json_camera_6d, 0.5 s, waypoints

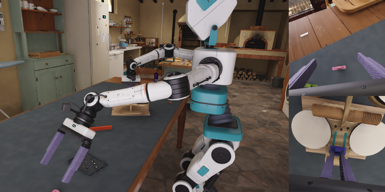R -102 7 1546, -6 85 52, -99 0 -11, 17. L -296 244 698, -44 86 -25, -77 -22 60, 128. Base. Camera 1311, 4 -96 -29
{"right": {"position": [-0.102, 0.007, 1.546], "rotation": [0.091, 0.528, -0.844, -0.994, -0.005, -0.110], "gripper": 0.017}, "left": {"position": [-0.296, 0.244, 0.698], "rotation": [-0.464, -0.459, -0.758, -0.769, -0.216, 0.602], "gripper": 0.128}, "base": [0.000, 0.000, 0.000]}

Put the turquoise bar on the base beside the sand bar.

{"right": {"position": [-0.096, -0.013, 1.545], "rotation": [0.091, 0.527, -0.845, -0.994, -0.004, -0.110], "gripper": 0.032}, "left": {"position": [-0.298, 0.284, 0.710], "rotation": [-0.471, -0.460, -0.752, -0.764, -0.213, 0.609], "gripper": 0.089}, "base": [0.000, 0.000, 0.000]}
